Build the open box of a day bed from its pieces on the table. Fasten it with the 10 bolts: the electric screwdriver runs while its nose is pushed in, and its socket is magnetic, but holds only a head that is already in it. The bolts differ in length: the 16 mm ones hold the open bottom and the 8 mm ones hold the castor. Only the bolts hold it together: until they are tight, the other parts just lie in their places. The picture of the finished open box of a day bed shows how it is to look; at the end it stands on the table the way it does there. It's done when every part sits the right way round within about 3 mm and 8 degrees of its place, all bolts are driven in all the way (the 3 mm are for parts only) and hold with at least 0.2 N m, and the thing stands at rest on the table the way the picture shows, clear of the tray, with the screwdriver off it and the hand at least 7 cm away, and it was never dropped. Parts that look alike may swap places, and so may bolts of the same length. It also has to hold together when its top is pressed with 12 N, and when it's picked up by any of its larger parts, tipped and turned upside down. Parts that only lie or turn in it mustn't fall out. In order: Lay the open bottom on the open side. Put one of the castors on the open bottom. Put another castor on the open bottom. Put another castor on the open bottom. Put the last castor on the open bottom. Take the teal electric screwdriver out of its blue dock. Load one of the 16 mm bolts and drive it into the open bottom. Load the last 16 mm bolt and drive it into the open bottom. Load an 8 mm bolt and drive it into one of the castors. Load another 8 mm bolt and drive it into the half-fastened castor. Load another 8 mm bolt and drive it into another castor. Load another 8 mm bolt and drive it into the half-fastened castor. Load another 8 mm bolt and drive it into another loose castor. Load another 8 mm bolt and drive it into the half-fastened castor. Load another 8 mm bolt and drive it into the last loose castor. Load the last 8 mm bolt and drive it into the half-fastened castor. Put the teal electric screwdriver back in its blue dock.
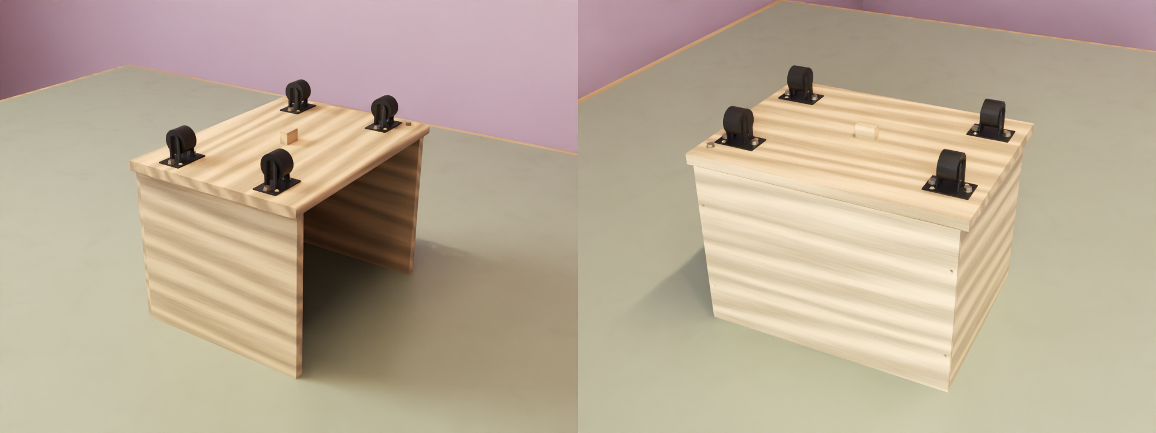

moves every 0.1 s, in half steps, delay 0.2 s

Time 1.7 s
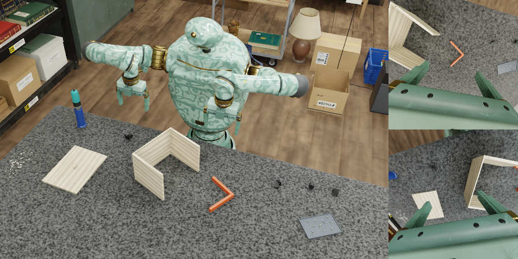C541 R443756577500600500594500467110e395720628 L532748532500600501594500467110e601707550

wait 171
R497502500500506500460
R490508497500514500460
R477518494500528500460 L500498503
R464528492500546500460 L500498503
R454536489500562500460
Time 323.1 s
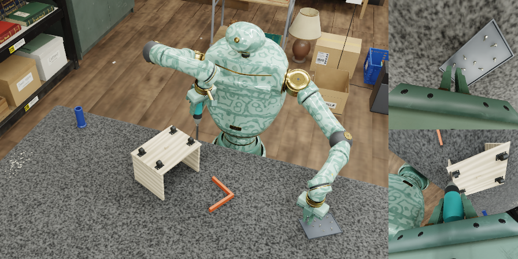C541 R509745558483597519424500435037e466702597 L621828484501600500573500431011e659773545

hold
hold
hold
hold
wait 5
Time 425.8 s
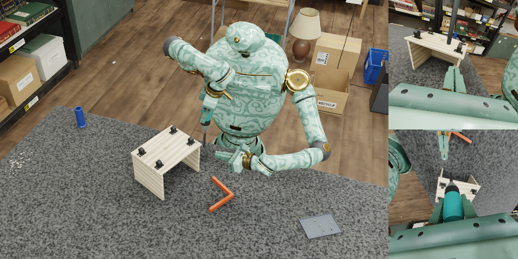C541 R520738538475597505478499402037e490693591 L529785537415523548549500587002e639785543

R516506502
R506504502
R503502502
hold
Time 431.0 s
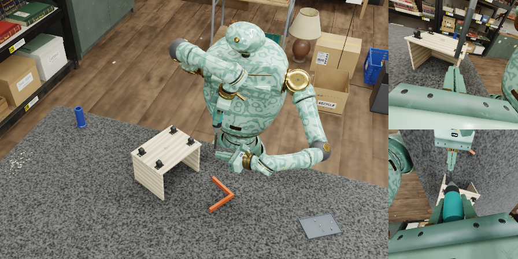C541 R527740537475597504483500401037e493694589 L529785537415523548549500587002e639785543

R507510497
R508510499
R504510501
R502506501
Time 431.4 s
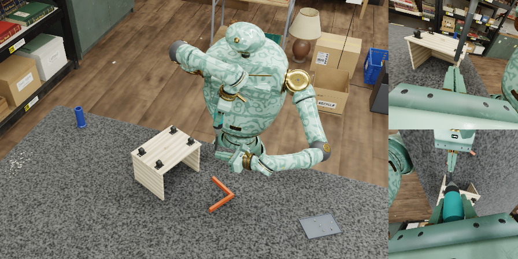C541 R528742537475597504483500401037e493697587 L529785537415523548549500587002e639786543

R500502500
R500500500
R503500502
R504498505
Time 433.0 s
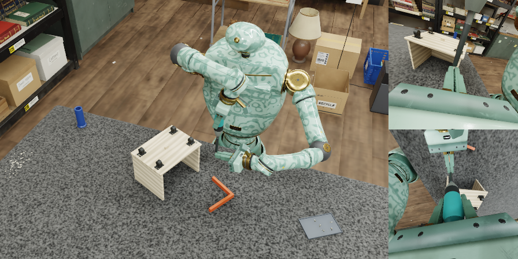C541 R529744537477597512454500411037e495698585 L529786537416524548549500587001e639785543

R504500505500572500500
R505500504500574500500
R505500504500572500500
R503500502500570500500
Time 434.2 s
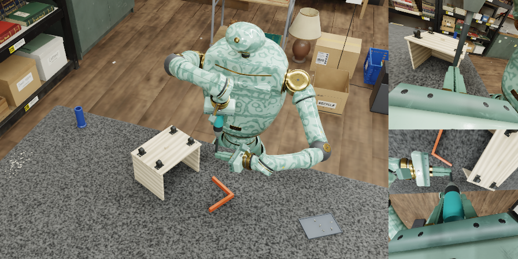C541 R530744538503597526401500515037e487707582 L529786537416524548549500587002e639785543

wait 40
R500498500
R500492500
R497492500498472499500
R496494502497430500500
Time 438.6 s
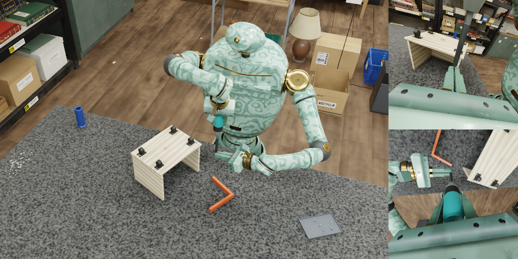C541 R530744538504597526401500517037e487707582 L529785537416524548549500587002e639785543

R496494502497402500500
R497494500497394500500
R496496499500394500500
R494496498500394500500
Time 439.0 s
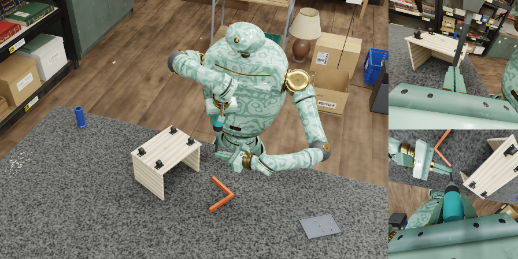C541 R530744538491597524406500465037e494701583 L529785537415523548549500587002e639785543

R497496498500394500500
R498496499498392499500
R500496500500420500500
R500496500500464500500
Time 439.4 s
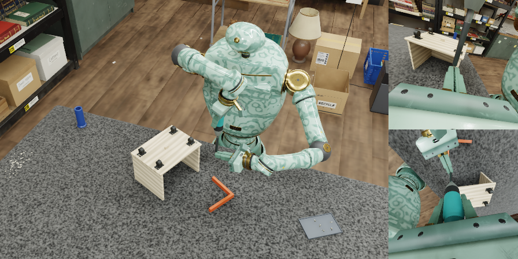C541 R528744537477597511458500409037e494697587 L529785537415523548549500587002e639785543

R501498498500492500500
R501500498
hold
R504498505
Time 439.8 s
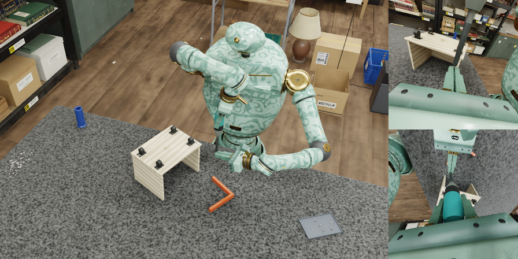C541 R528744537475597504484500401037e493697587 L529785537415523548549500587002e639785543

R503498507
R496498505
R496498502
R500498497
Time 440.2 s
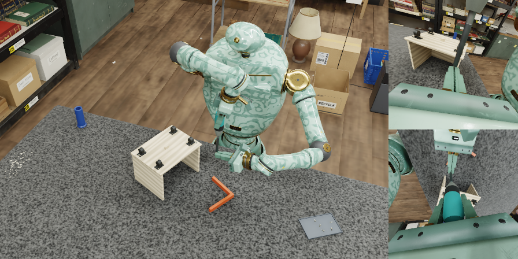C541 R529744537475597504483500401037e493697587 L529785537415523548549500587002e639785543

R504498498
R506498505
R504498508498510499500
R499498504498528499500
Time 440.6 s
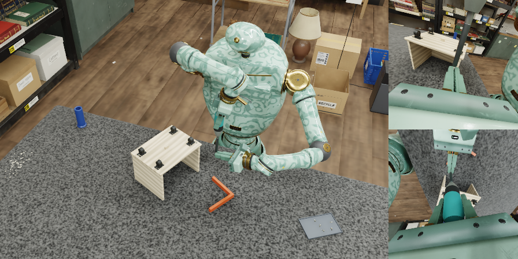C541 R528744537475597505483500401037e493697587 L529785537415524548549500587002e639785543

R499498502501546498500
R502500501501556498500e505516486
R502498504498562499500
R504498505498566499500
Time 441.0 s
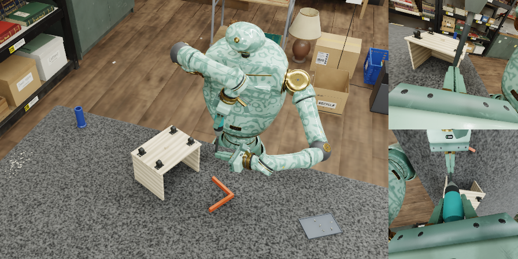C541 R528744537476597510460500408037e494698586 L529785537415524548549500587002e639785543

R502498504500570500500
R503498502500572500500
R503498502500574500500
R505498504500572500500
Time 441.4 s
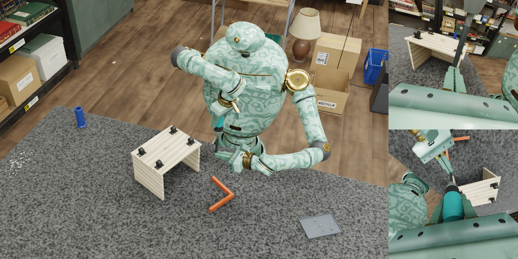C541 R529744538484597520421500438037e494701583 L529785537415523548549500587002e639785543

R505498504499566502500
R503498502500560500500
R502498501500552500500
R502498501500544500500
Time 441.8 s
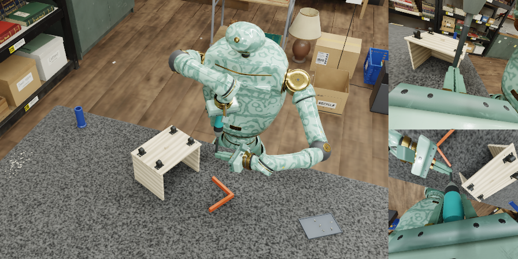C541 R530745538496597525401500484037e490704582 L529785537415524548549500587001e639785543

R502496501499534502500
R502498501499522502500
hold
R499498502499504502500
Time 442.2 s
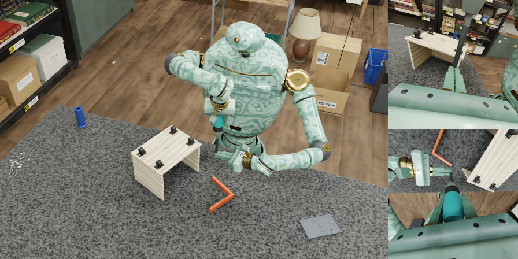C541 R530745538503597526401500513037e487707582 L529785537415524548549500587001e639785543

hold
hold
hold
hold
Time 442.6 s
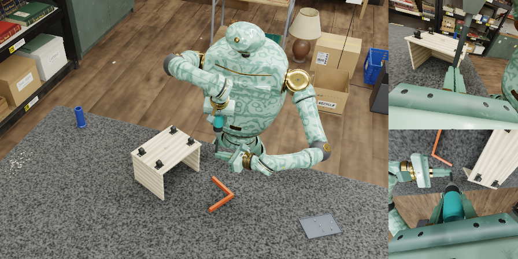C541 R530745538504597526401500517037e487707582 L529785537415524548549500587001e639785543

hold
hold
hold
hold
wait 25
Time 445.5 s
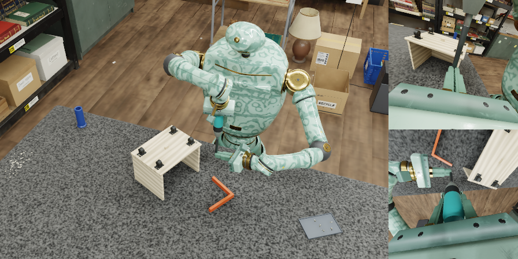C541 R530745538504597526401500517037e487707582 L529785537415524548549500587001e639785543

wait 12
L500500503500500500515
L500500503500500500510
R502496501
hold
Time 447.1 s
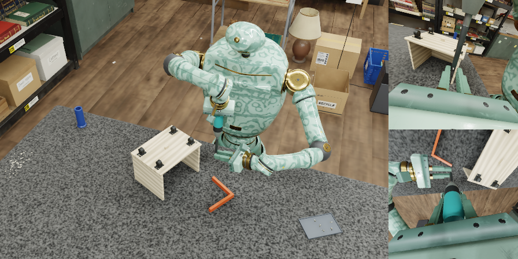C541 R530745538504597525401499517037e487707582 L529785537415524548549500587015e639785543

R500492503
R499486502
R493478507498496499500 L503500500
R481472516500490500500 L510502497
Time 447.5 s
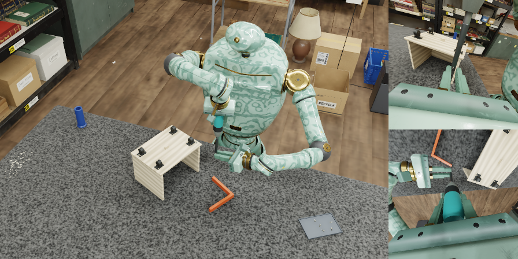C541 R530744538503597525401499517037e488706582 L529785537415524548549500587011e639785543

R462472529500482500500 L521508491496502499503
R441476541500472500500 L536516484487504501500
R425484552500464500500 L552522476474508501500
R417492561500458500500 L568526470459512502496
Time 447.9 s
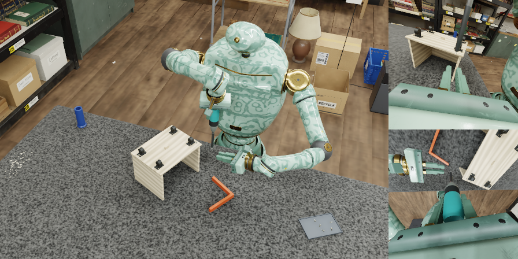C541 R523739543500597525400499504037e481701587 L533787535416525548550503586014e642785544

R413494563500454500500e421490559 L580528464443520504500e537488507
R413496563500454500500 L588528463433526504500
R413496563500454500500 L592528461430530501500
R410496563500452500500 L596530458428534500500
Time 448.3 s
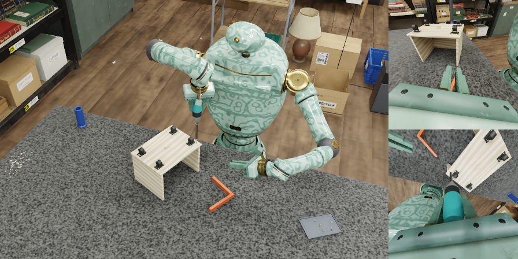C541 R505738555493597523404500473037e465699599 L549793527421541546560535572010e650783546

R413498563500454500500 L596528458430540499500
R422504557500460500500 L598528457432544498500
R439512547500468500500 L596528456435546498500
R459520532502478501500 L597530454436550496500
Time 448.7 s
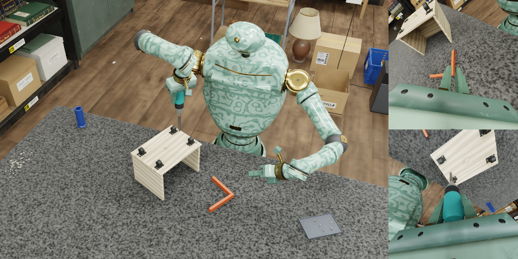C541 R487739568486597519417500444037e453698615 L570800519433563539574561528010e658778547

R476526520502488501500 L599530455440554494500e517492507
R490526510 L599530455444556492500
R499522504 L596530458447558489500
R502516501 L599526458448562487500
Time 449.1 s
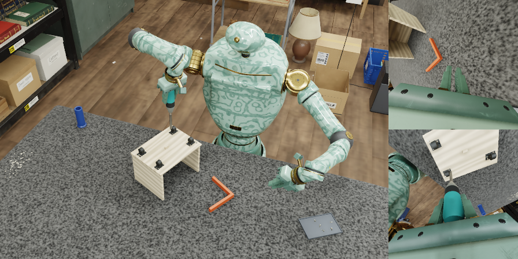C541 R480744573484597518424500435037e448701621 L590806509448580531575560473010e662776549

R502508501 L600524456452564488500
L599524458456566486500e507506507
L599524458458566482500
L598526457462568480500
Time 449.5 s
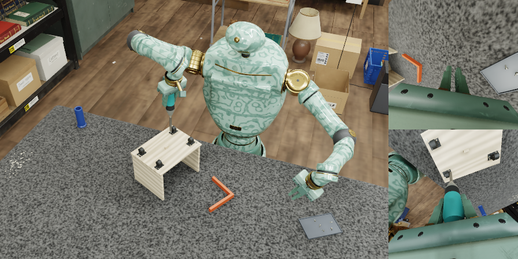C541 R481747572484597519424500435037e447703620 L611812500467592520555536425010e665775551

L599526455468570477500
R500498503 L595528457473568476500
L587530461476562478500e489526509
L572534468481552482500
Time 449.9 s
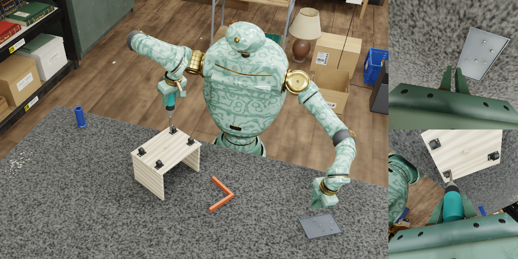C541 R481747573484597518424500435037e447703620 L632817491488599508514510401010e665778552

R502496501 L554536477486536485500
L531536485493520490500
L516532492495510494500
L504522498
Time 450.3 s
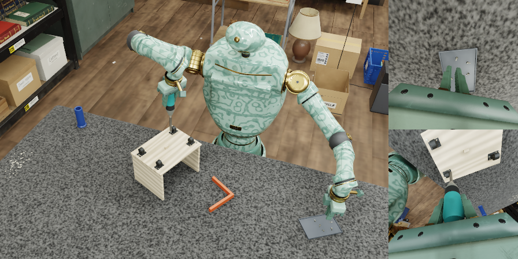C541 R481747573484597518424500435037e447702620 L644825486499600501487501401010e663783554

L502512501498500499500
hold
hold
L500500500
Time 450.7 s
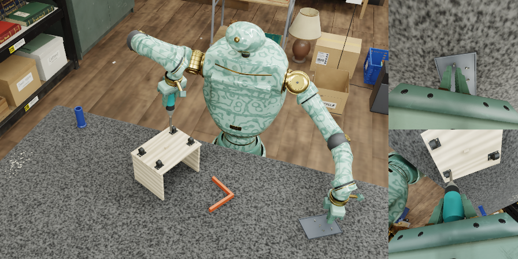C541 R481747573484597518424500435037e447702620 L644828485500600500485500401010e662784554

hold
hold
hold
hold
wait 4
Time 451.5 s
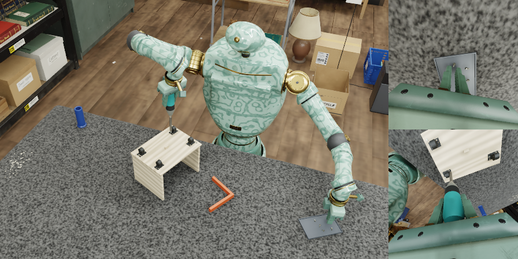C541 R481747573484597518424500435037e447702620 L644828485500600500485500401010e662784554

hold
hold
hold
hold
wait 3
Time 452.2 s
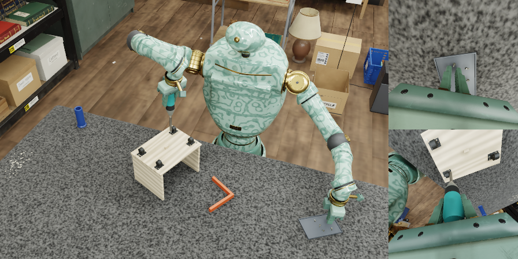C541 R481747573484597518424500435037e447702620 L644828485500600500485500401010e662784554

hold
hold
hold
hold
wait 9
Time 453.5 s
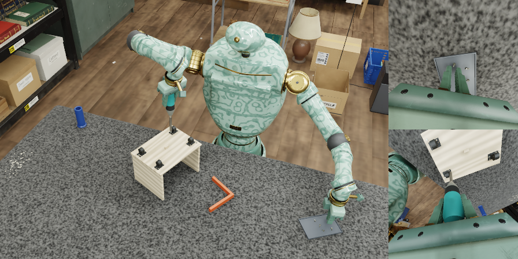C541 R481747573484597518424500435037e447702620 L644828485500600500485500401010e662784554

hold
hold
hold
hold
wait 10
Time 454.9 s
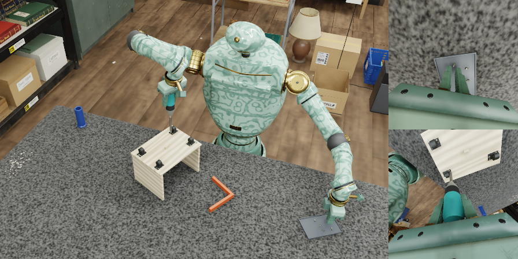C541 R481747573484597518424500435037e447702620 L644828485500600500485500401010e662784554

hold
hold
hold
hold
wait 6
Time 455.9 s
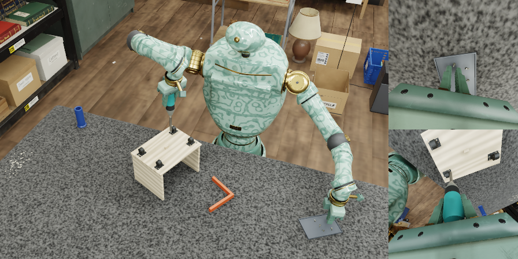C541 R481747573484597518424500435037e447702620 L644828485500600500485500401010e662784554

hold
R502500501 L502500501
R502502501 L502504501
R502502504 L500508503
R500502503 L499510502
L499510502
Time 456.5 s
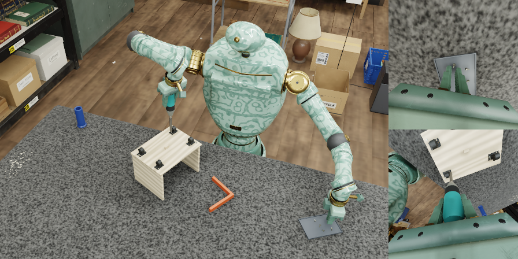C541 R481748573484597518424500435037e446703620 L644829485500600500485500401010e662785554

R500500500 L502506501500500500490
R504498501 L502502501
R506498502
R504498505
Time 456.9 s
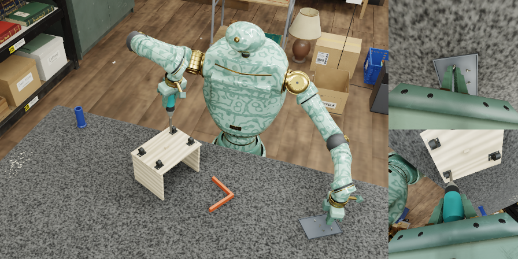C541 R481748573484597518424500435037e446703620 L644831485500600500485500401002e662785555

R499498504
R496498502
R496498499
R500498497
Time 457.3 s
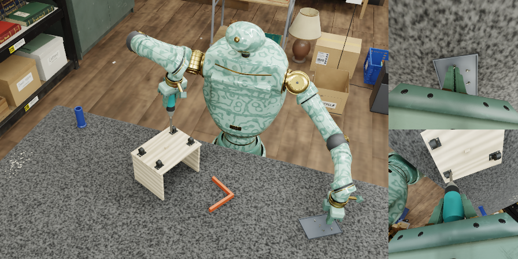C541 R481749573484597518424500435037e446703620 L644831485500600500485500401002e662785555

R502498497
R506498499
R506498502
R503498502497498500500
